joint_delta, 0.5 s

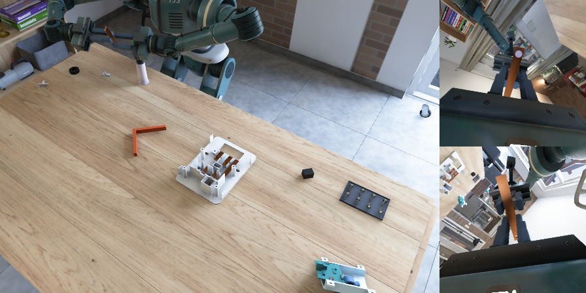R joints 87 41 -84 93 -4 63 124, 410 -8 354, -42 91 0, -79 -36 50, 15. L joints -52 132 45 139 124 31 5, 389 6 331, 43 -90 0, 78 37 -50, 28. Torso joints 330. Base. Camera 1104 957 1027, -55 -38 -75, -57 82 0

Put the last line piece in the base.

R500500500500500500500485 L505501499500505495501472 B500500500
